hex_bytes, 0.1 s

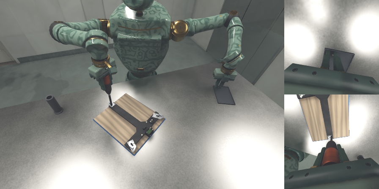R -164 461 487, -2 100 0, -58 -1 -82, 35. L 481 628 652, 0 100 0, 99 0 -15, 12. Base. Camera 643, 0 73 68, 100 0 0

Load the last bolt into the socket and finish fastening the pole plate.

7FA7FB801800800800C498058028007FC8097FFFF2800800800
